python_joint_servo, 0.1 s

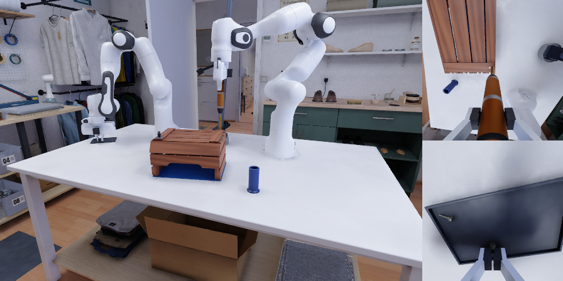R joints -67 21 3 152 -8 6 -81, 244 -720 20, 0 -1 -100, -42 91 -1, 2. L joints 47 -40 -1 151 0 68 -30, 293 110 367, 1 -3 -100, -97 -23 -1, 31. Camera 1372 523 468, -88 -38 -29, -39 92 -1
right.servo_j([-1.178, 0.368, 0.047, 2.660, -0.146, 0.111, -1.418])
right.gripper.move(0.002)
left.servo_j([0.827, -0.702, -0.010, 2.631, 0.006, 1.182, -0.522])
left.gripper.move(0.031)

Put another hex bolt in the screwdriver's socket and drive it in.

right.servo_j([-1.059, 0.310, -0.025, 2.671, -0.163, 0.165, -1.307])
right.gripper.move(0.003)
left.servo_j([0.833, -0.692, 0.003, 2.591, 0.015, 1.213, -0.509])
left.gripper.move(0.000)
